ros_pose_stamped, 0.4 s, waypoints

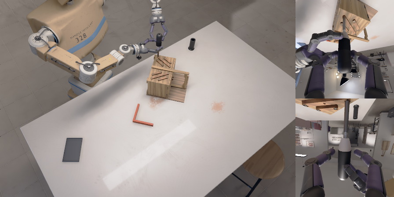R 471 210 1045, 49 85 -19, -86 50 0, 50, tips 0 -34 146, 0 32 146. L 472 218 1081, 42 -49 -76, 75 66 -1, 28, tips 0 22 145, 0 -23 146. Base. Camera 996 -780 2135, -28 47 -84, 85 52 0
right_pose: {position: {x: 0.4710, y: 0.2101, z: 1.0448}, orientation: {x: -0.385, y: 0.669, z: 0.317, w: 0.552}}
right_gripper: {position: 0.0498}
right_thumb: {thumb_x: 0.0000, thumb_y: -0.0339, thumb_z: 0.1458}
right_index: {index_x: 0.0000, index_y: 0.0324, index_z: 0.1461}
left_pose: {position: {x: 0.4716, y: 0.2184, z: 1.0811}, orientation: {x: 0.383, y: 0.856, z: -0.148, w: 0.313}}
left_gripper: {position: 0.0280}
left_thumb: {thumb_x: 0.0000, thumb_y: 0.0217, thumb_z: 0.1450}
left_index: {index_x: 0.0000, index_y: -0.0229, index_z: 0.1461}
base: {forward: 0.0000, left: 0.0000, turn_left: 0.000}

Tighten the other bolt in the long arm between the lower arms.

right_pose: {position: {x: 0.4701, y: 0.2108, z: 1.0403}, orientation: {x: -0.382, y: 0.670, z: 0.319, w: 0.552}}
right_gripper: {position: 0.0501}
right_thumb: {thumb_x: 0.0000, thumb_y: -0.0338, thumb_z: 0.1459}
right_index: {index_x: 0.0000, index_y: 0.0326, index_z: 0.1460}
left_pose: {position: {x: 0.4706, y: 0.2189, z: 1.0747}, orientation: {x: 0.385, y: 0.858, z: -0.144, w: 0.308}}
left_gripper: {position: 0.0129}
left_thumb: {thumb_x: 0.0000, thumb_y: -0.0051, thumb_z: 0.1331}
left_index: {index_x: 0.0000, index_y: 0.0183, index_z: 0.1241}
base: {forward: -0.0003, left: -0.0007, turn_left: 0.000}
